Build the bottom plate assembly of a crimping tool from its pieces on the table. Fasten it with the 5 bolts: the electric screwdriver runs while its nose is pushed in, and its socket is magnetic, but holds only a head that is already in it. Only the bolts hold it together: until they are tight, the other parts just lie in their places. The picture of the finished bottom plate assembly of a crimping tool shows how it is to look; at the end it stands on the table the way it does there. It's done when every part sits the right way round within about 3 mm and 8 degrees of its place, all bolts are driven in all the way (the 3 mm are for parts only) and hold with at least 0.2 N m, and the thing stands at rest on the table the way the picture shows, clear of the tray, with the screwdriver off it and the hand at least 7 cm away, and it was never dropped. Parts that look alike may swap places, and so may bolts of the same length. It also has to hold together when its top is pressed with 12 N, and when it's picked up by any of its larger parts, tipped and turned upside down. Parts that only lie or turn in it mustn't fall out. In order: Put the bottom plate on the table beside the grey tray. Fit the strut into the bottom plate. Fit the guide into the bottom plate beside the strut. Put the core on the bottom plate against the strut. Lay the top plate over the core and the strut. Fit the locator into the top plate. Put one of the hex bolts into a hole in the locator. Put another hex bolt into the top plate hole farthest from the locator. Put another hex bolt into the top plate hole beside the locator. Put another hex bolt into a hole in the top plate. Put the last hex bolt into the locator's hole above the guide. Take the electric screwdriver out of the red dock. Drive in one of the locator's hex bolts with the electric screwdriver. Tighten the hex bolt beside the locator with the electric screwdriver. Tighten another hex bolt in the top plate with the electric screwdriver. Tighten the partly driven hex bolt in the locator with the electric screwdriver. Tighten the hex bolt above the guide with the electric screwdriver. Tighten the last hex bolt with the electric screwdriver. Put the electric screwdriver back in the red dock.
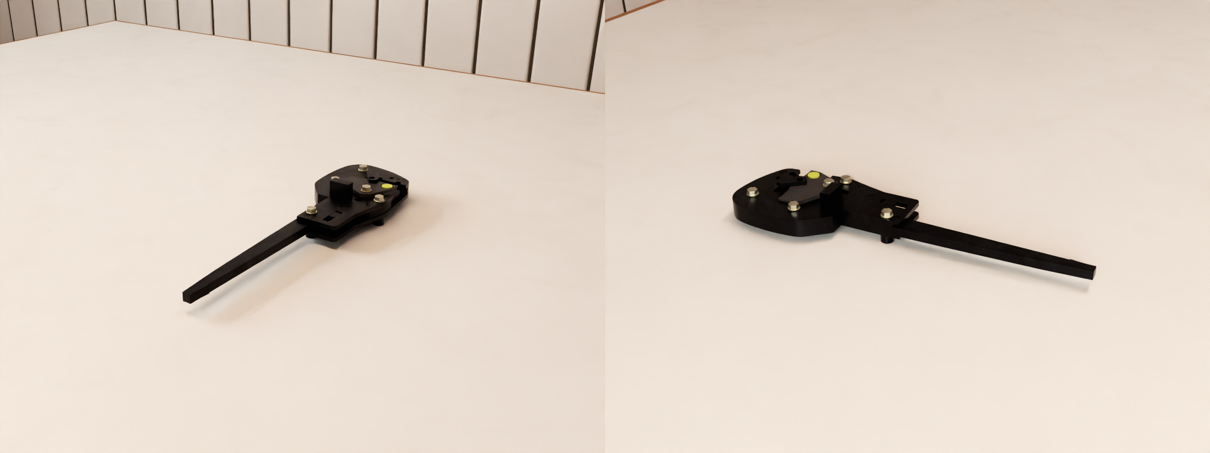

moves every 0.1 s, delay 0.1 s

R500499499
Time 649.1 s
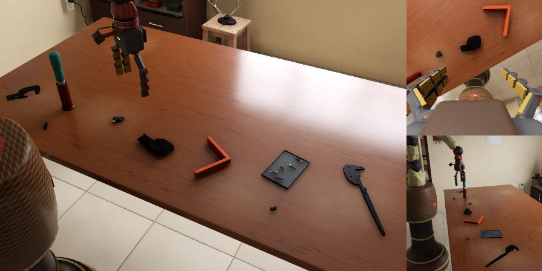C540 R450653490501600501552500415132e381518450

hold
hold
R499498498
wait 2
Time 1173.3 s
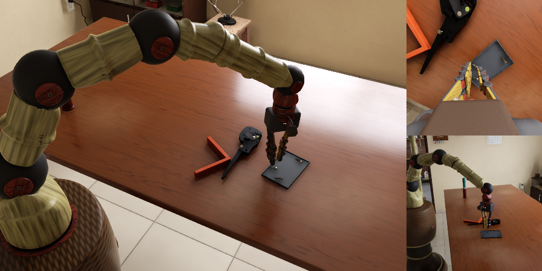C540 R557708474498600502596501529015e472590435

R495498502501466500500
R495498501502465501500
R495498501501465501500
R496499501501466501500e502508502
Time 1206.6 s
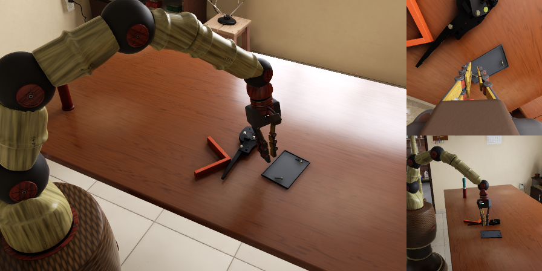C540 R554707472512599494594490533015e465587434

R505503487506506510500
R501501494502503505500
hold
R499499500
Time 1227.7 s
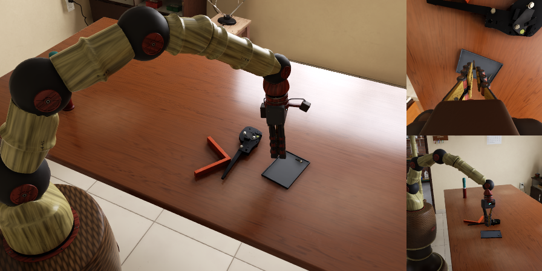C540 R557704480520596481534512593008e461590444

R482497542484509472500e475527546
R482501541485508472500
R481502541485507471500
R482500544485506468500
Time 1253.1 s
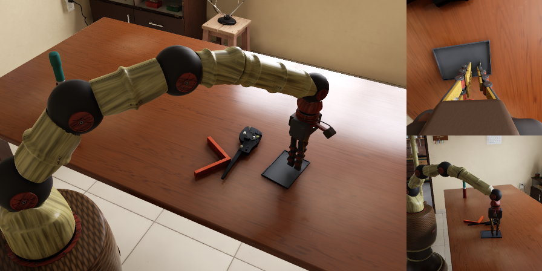C540 R575715476499600501571500570015e483610436

R498483501
R498485502
R497489508501500501500
R495493515
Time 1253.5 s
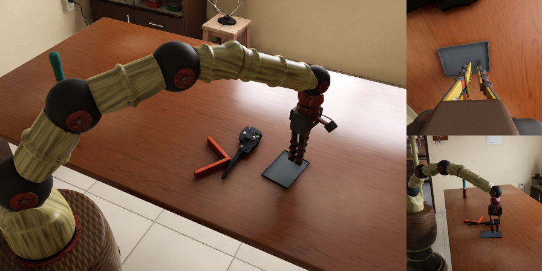C540 R575709477499600501571500570015e482608437

R495496518502500502500
R496498515
R497499508
hold
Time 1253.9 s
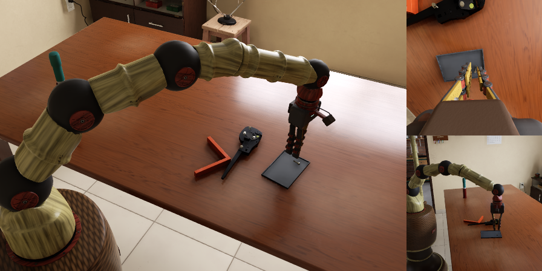C540 R574708483497600503571501570015e483610439

hold
hold
hold
hold
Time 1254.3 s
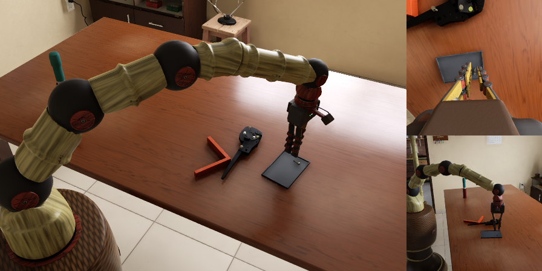C540 R574708484497600503571501570015e483609439

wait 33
R499499499500501500503
R501501498
R503504496500503499500e506515501
R505510494499505499497
R505514492499506499500
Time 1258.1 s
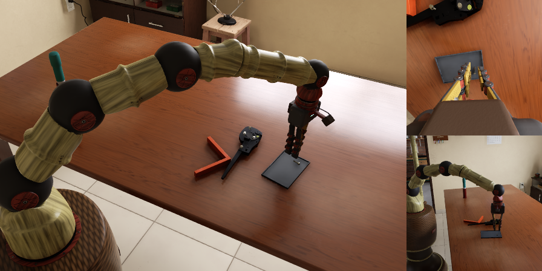C540 R575710483497600503574500568018e483612439

R506513493499505498500
R504513494499504498500
R502510496
R500506499
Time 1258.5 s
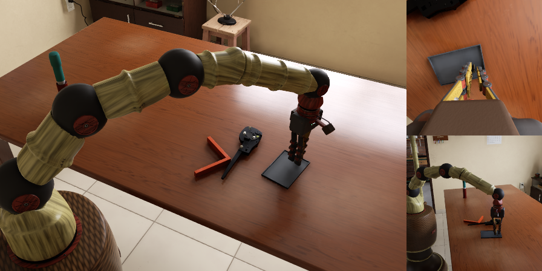C540 R577716480499600501578500563013e485615439

R499503500
R499502500
R499500499
R499500499
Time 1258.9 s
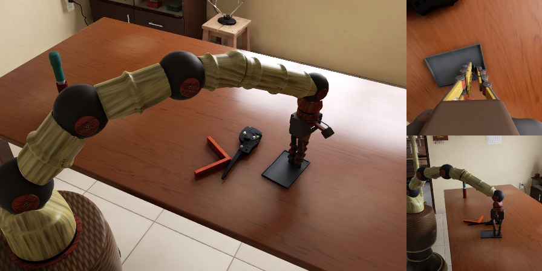C540 R577718480499600501578500563013e485616439

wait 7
R499500499500500500493
hold
hold
hold
hold
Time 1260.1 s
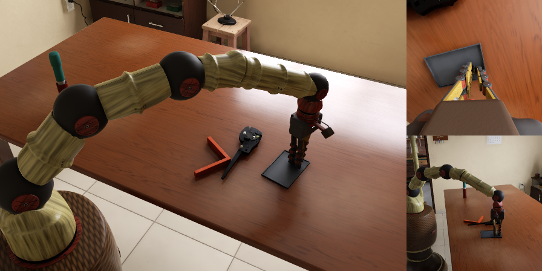C540 R577718480499600501578500563009e485616439

hold
hold
R499499499500500500497
hold
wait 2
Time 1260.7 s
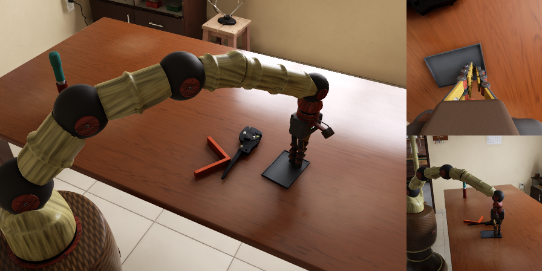C540 R577718480499600501578500563008e485616439

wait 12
R499497500
R499493500
R499487500
R499483499
R499482499
R498484500
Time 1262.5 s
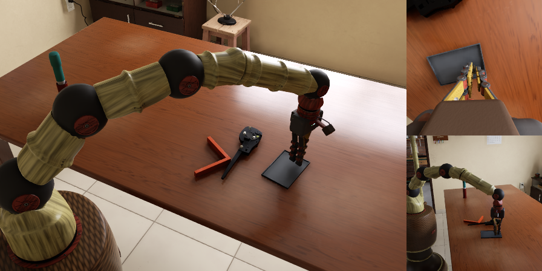C540 R577714480499600501578500563008e484613439

R496487500
R494492501
R494499501
R494506501
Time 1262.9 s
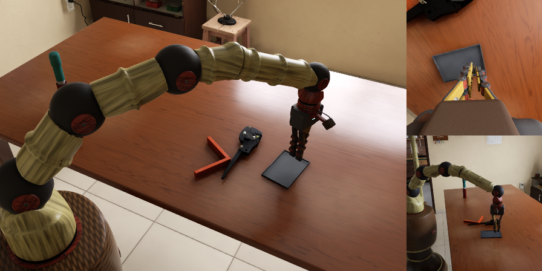C540 R576710481499600501578500563008e483611438

R496510500
R498511499
R499510499
R499509499
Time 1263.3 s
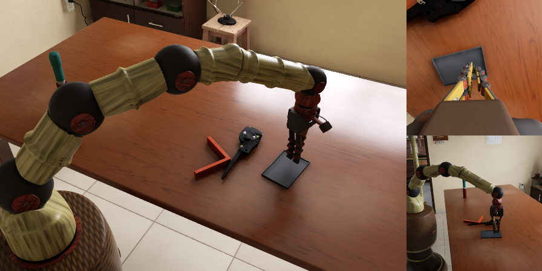C540 R575715481499600501578500563008e483613439

R499507499
R499505499
R499502500
R499500500
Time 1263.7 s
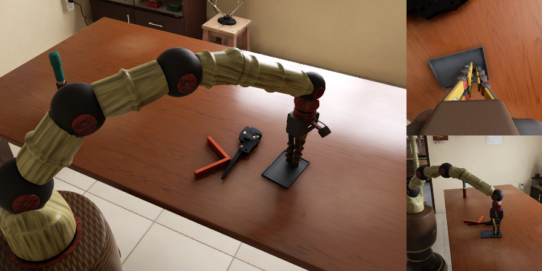C540 R575718481499600501578500563008e484614439

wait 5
R499499499500500500508
hold
hold
hold
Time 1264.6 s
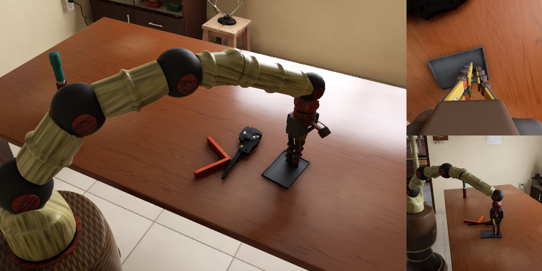C540 R575718481499600501578500563009e484614439

hold
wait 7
R499499500
R499497500
R499493499
